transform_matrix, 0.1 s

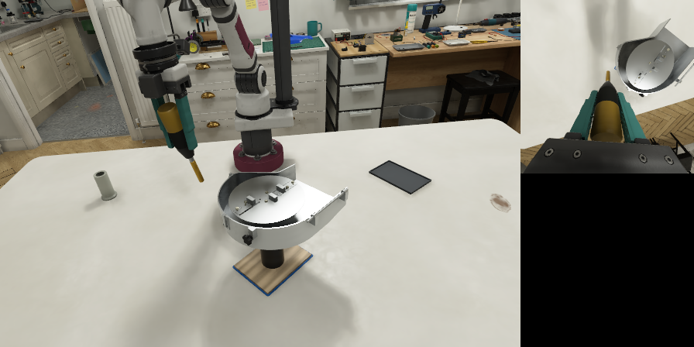R 435 -118 325, 5 5 -100, 40 91 7, 36. Camera 993 50 613, -83 -4 -56, 1 100 -9
matrix: -0.916 0.398 0.055 0.435 0.401 0.915 0.050 -0.118 -0.030 0.067 -0.997 0.325; gripper: 0.036

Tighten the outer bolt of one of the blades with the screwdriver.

matrix: -0.988 0.136 0.074 0.439 0.142 0.987 0.080 -0.077 -0.062 0.090 -0.994 0.331; gripper: 0.000
